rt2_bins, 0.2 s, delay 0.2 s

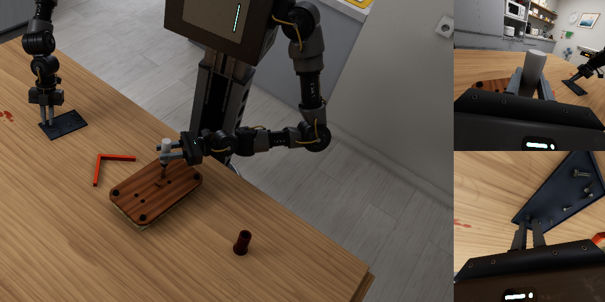R 447 -450 27, 33 18 -93, -48 88 0, 13. L 475 36 191, 69 -72 -2, -72 -69 0, 30. Base. Camera 1307 457 1250, -66 -17 -73, -42 89 17

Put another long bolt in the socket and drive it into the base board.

0 129 128 126 128 128 128 255 128 128 128 128 128 128 255 128 128 128
